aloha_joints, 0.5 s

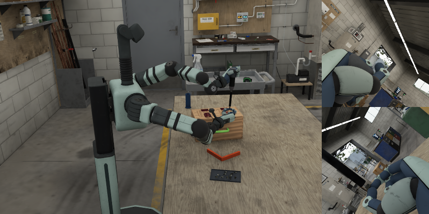R joints 78 38 61 98 -55 27 -9, 612 -61 238, 43 86 27, 90 -43 -6, 0, tips 15 34 90, 16 45 91, 5 38 52, -8 36 47. L joints 114 -15 70 59 60 76 68, 667 -91 462, 87 -43 24, -37 -89 -27, 0, tips 32 -52 87, 17 -31 67, 5 -28 63, -7 -24 58. Torso joints 687. Base. Camera -135 -1635 892, 20 92 -34, 97 -23 -5
[1.988, -0.266, 1.214, 1.034, 1.040, 1.333, 1.193, 0.00, 0.032, -0.052, 0.087, 0.017, -0.031, 0.067, 0.005, -0.028, 0.063, -0.007, -0.024, 0.058, 1.363, 0.662, 1.060, 1.702, -0.965, 0.475, -0.164, 0.00, 0.015, 0.034, 0.090, 0.016, 0.045, 0.091, 0.005, 0.038, 0.052, -0.008, 0.036, 0.047, 0.687, 0.000, 0.000, 0.000]

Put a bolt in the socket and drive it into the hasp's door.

[1.991, -0.264, 1.216, 1.037, 1.042, 1.329, 1.191, 0.00, 0.029, -0.063, 0.081, 0.016, -0.036, 0.043, 0.005, -0.037, 0.041, -0.006, -0.037, 0.041, 1.306, 0.611, 1.075, 1.643, -1.078, 0.473, -0.219, 0.00, 0.016, 0.040, 0.087, 0.017, 0.039, 0.087, 0.005, 0.038, 0.052, -0.008, 0.036, 0.047, 0.687, 0.000, 0.000, 0.000]
